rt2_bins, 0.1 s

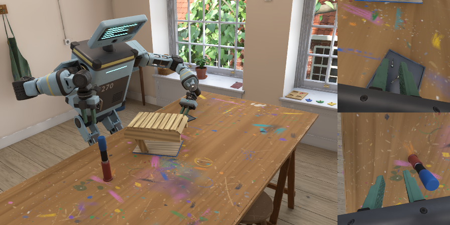R 424 -428 280, 0 0 -100, 91 41 0, 35. L 451 260 41, 3 -78 -62, -100 -4 0, 20. Base. Camera 1550 -1178 868, -59 70 -40, 78 62 -6

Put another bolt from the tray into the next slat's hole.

0 128 128 128 128 128 128 174 128 127 126 128 128 128 225 128 128 128
